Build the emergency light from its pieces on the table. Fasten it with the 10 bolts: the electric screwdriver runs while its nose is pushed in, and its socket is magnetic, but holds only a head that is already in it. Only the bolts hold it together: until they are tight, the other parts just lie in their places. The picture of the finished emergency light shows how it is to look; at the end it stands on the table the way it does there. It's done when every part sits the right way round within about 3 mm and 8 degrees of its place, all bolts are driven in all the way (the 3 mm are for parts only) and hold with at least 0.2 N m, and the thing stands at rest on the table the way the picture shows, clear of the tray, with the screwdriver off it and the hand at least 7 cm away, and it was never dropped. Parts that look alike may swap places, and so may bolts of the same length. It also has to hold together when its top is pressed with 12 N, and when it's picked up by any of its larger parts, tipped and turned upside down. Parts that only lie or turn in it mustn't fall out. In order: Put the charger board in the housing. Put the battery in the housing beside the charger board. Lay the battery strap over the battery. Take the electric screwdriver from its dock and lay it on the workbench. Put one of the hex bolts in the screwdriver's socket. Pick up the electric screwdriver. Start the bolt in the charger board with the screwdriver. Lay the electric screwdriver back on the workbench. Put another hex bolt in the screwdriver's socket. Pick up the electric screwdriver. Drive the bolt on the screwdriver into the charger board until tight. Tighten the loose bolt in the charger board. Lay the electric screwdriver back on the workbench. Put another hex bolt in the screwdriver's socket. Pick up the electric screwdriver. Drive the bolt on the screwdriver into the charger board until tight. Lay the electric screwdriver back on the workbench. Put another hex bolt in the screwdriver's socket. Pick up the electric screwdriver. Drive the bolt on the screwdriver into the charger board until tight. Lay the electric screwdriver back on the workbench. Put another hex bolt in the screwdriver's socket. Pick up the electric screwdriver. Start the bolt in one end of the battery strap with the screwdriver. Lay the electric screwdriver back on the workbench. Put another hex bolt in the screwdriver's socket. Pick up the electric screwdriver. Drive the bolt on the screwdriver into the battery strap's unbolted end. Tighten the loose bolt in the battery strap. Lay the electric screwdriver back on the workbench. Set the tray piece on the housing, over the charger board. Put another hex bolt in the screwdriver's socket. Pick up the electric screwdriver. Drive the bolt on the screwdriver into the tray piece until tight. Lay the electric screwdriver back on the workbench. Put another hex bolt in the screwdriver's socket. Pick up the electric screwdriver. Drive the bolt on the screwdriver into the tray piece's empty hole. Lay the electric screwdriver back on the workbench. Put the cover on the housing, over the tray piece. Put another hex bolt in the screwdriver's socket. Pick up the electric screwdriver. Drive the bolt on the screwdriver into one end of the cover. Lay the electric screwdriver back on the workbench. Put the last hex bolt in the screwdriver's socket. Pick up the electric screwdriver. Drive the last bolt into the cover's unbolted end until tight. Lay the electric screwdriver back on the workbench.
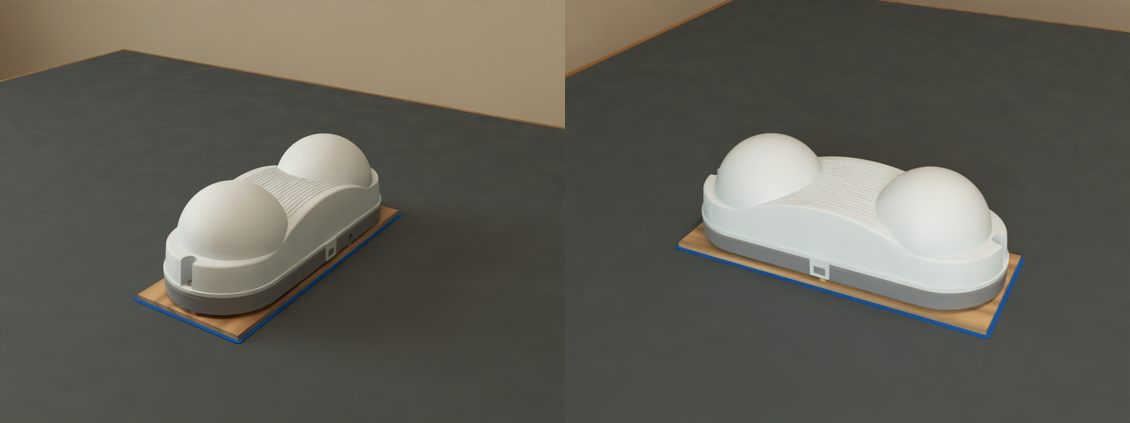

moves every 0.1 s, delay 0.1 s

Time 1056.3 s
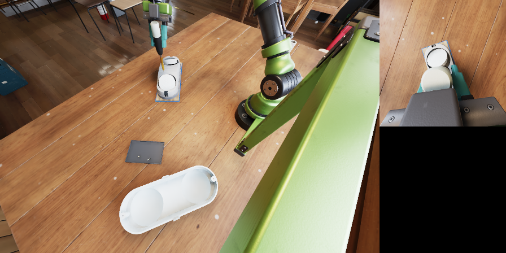C562 R467578387490590457402497518034e545526382

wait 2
R499500498
R499503496
R499509496
R499512498
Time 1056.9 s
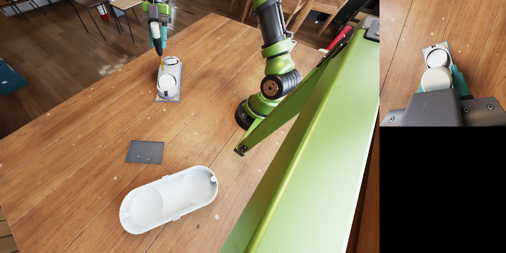C562 R467579387490590457402497518034e545526382

R499510499
R499506500
hold
R500500500
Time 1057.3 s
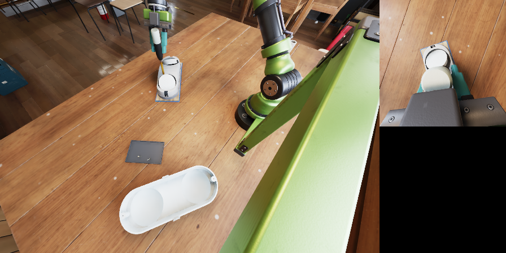C562 R466583386489590457402497518034e545527383

hold
hold
hold
hold
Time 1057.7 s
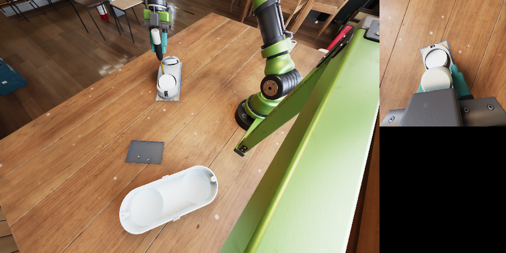C562 R466584386490590457402497518034e545527383

hold
hold
hold
hold
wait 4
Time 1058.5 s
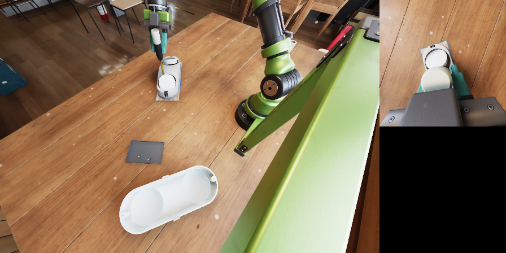C562 R466584386490590457402497518034e545527383

hold
hold
hold
hold
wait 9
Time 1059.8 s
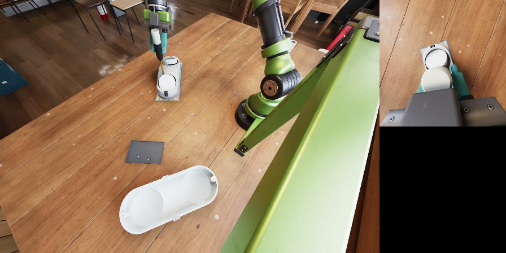C562 R466584386490590457402497518034e545527383

hold
hold
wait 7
R501500500
R501501499
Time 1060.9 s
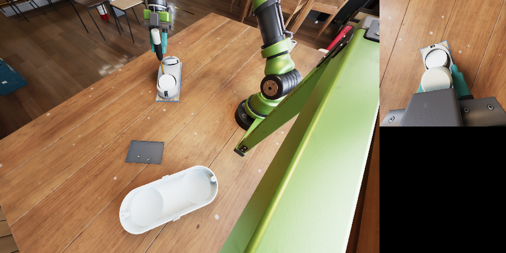C562 R466584386490590457402497518034e545527383

R500502499
R500502500
R501502500
R501503500
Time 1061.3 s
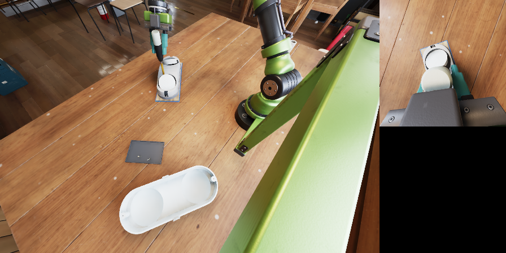C562 R467585386490590457402497518034e545527383

R500502500
R500503501
R500503501
R500502500
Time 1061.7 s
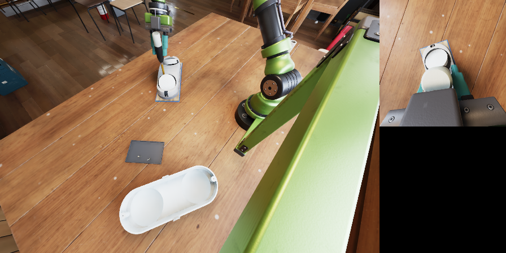C562 R467586386490590457402497518034e546527384

R500502500
R500503501
R500504501
R500504500
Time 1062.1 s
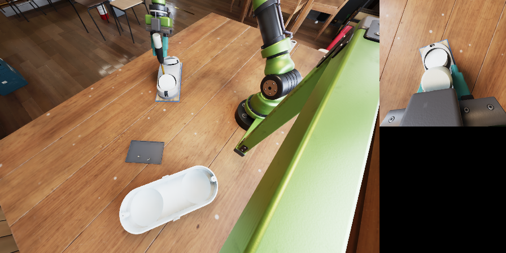C562 R467588386489590457402497518034e545528384

R500504500
R500505500
R500505500
R500504500
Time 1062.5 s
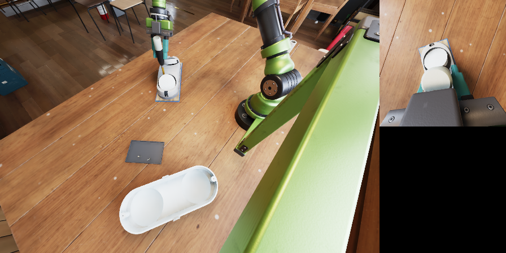C562 R467590386490590457402497518034e545528385

R500504500
R500505500
R500505500
R500505500
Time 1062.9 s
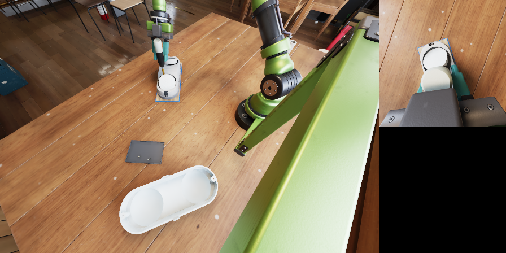C562 R467592386490590457402497518034e545529385

R500504500
R500503501
R500502501
hold
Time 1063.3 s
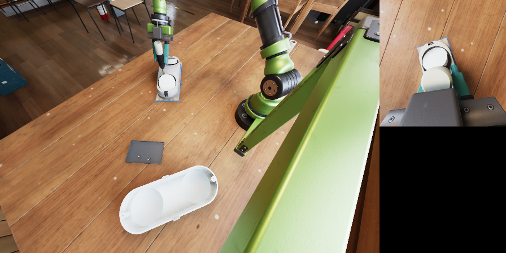C562 R467594386490590457402497518034e545529386

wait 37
R500500500
R500501500
R501502500
R501502500
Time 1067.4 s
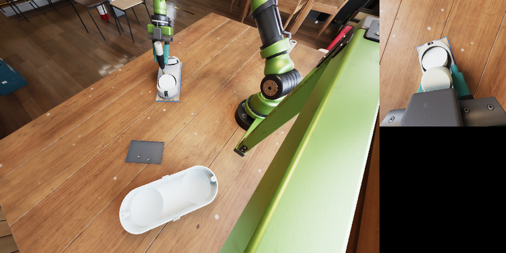C562 R467595386489590457402497518034e545530386

R500501500
R500501500499500499500
R500502500
R500502500
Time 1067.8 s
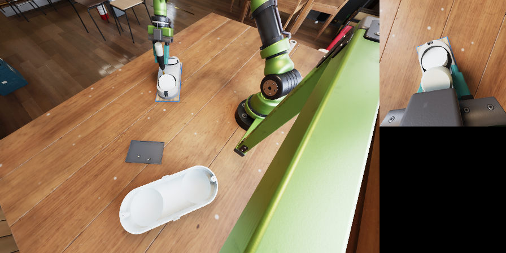C562 R467596386490590457402497518034e545530386

R500502500
hold
R500501500
hold
hold
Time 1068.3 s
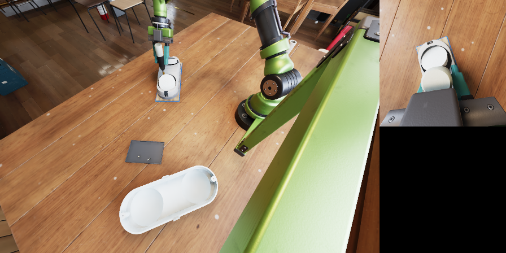C562 R466597386490590457402497518034e545530386

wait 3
R501502499
hold
hold
R500503499
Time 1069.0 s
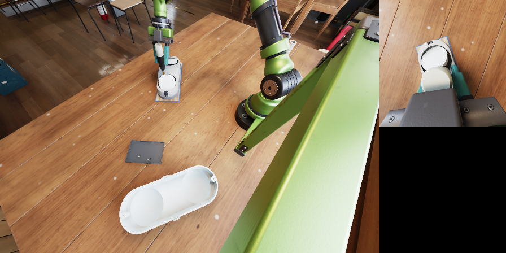C562 R467597386490590457402497518034e545530386

hold
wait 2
R501503500
hold
hold
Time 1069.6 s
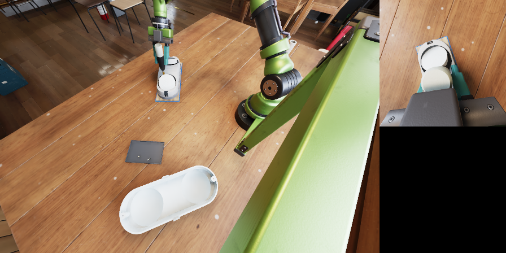C562 R467597386490590457402497518034e545530386

hold
R500503500
hold
hold
hold
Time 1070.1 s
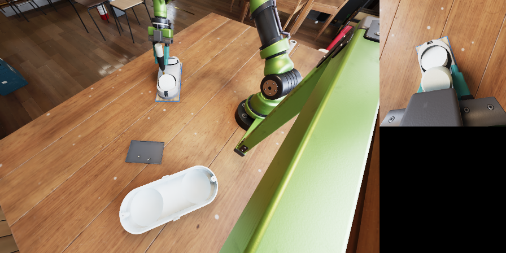C562 R466597386490590457402497518034e545531387

R500504500
hold
hold
R500503499
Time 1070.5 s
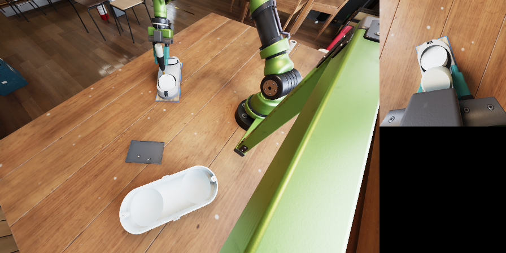C562 R466597386490590457402497518034e545531387

hold
hold
R501503499
hold
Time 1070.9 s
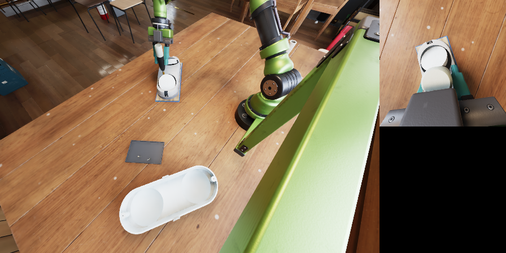C562 R466597386490590457402497518034e545531386

hold
hold
R500502500
hold
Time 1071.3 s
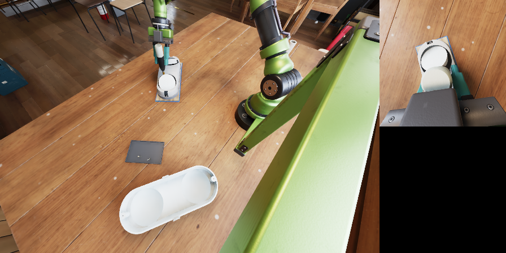C562 R467597386490590457402497518034e545531386

hold
hold
hold
hold
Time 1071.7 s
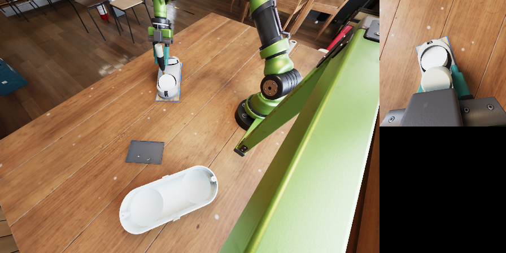C562 R466597386490590457402497518034e545531387

hold
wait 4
R500504499
R500505499
hold
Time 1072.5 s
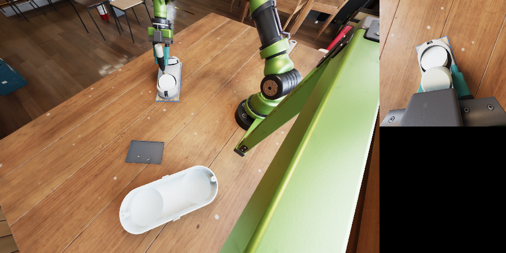C562 R466598386490590457402497518034e545531387

hold
R500504499
R500505500
hold
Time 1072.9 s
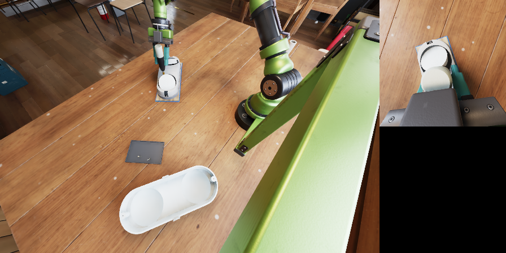C562 R466598386490590457402497518034e544531387

hold
hold
hold
R501505499
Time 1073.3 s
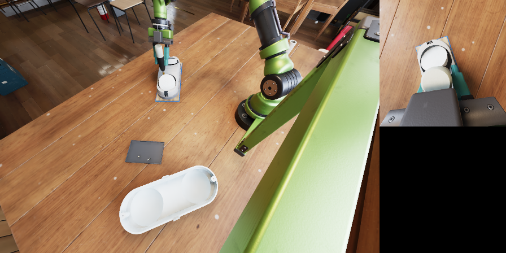C562 R466598386490589456402498518034e544531387

hold
hold
R500505500
hold
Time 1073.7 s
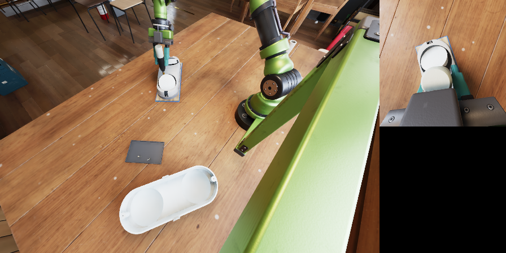C562 R467598386490589457402497518034e545531387

hold
hold
R500505500
hold
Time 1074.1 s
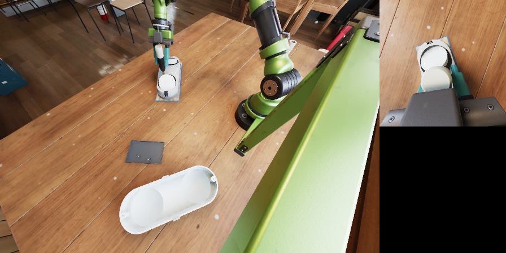C562 R466598386490589456402498518034e544531387

hold
hold
R500505500
hold
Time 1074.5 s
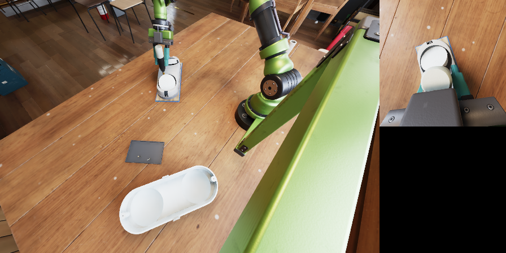C562 R466599386490589456402498518034e544531387

hold
hold
hold
R500505500
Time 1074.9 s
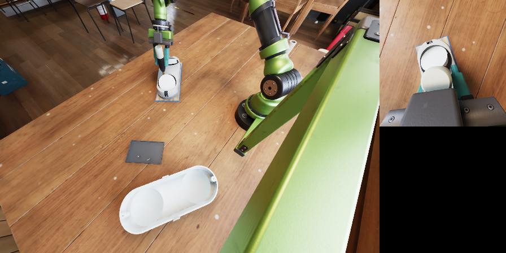C562 R466599386490589456402498518034e544531387

hold
hold
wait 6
Re494490487
hold
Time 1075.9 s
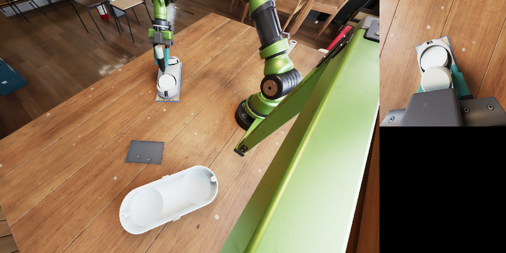C562 R466599386490589456402498518034e544531387

hold
hold
hold
hold
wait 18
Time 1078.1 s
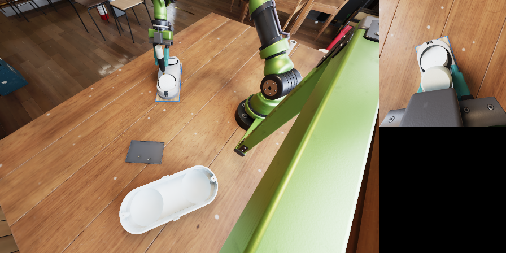C562 R466599386490589456402498518034e544531387

hold
R500500500
R501493500
R500482500
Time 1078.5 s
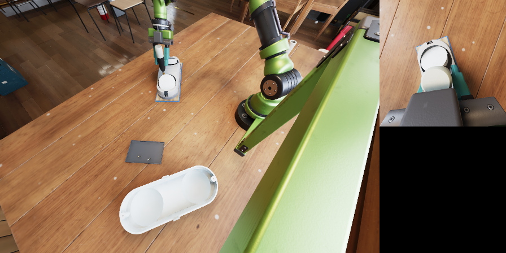C562 R466598386490589456402498518034e544531387

R499469500
R499461499
R499458499501501499500
R500460497501503497500
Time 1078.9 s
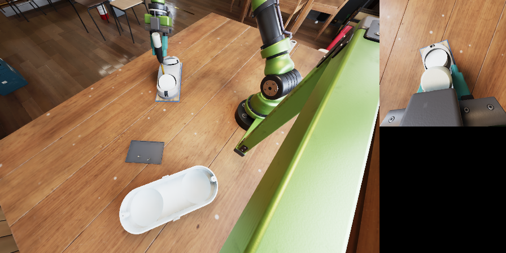C562 R466584386490590457402498518034e545528384

R502466492502506494500
R504478486503509490500
R505489481505513486500
R506499477506516484500
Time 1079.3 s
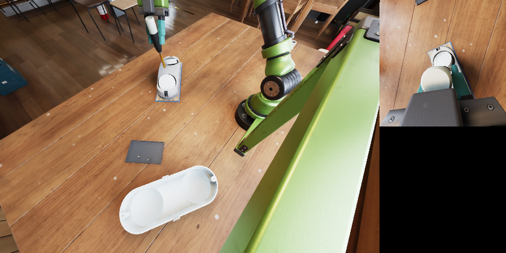C562 R468572381497592462405509529034e543523377

R508506475506517482500
R509511474506518481500
R508514472507518481500
R507515472507518481500
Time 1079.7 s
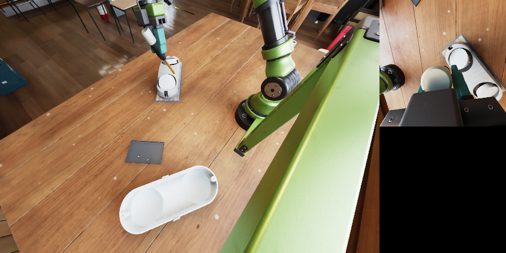C562 R471575370514594470422529555034e539520370

R508515472507518480500
R508516472506518480500
R507516472506518481500
R506516473507518481500
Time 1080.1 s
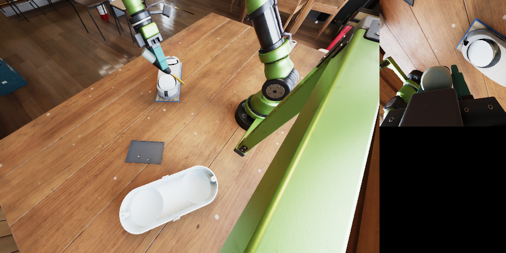C562 R474583357534590473451542577034e532521364

R506516472507518481500
R507517472506518481500
R507517472506518481500
R506517472507519481500
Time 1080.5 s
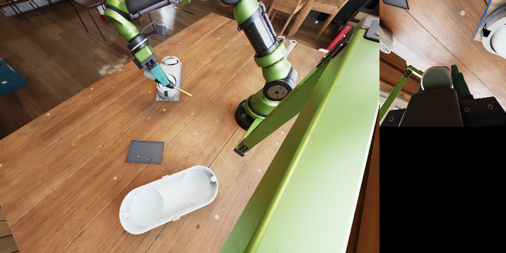C562 R477590345552580469488542590034e524526359

R506517471507519481500
R506519471507518481500
R505520471507518481500
R504520470506518481500
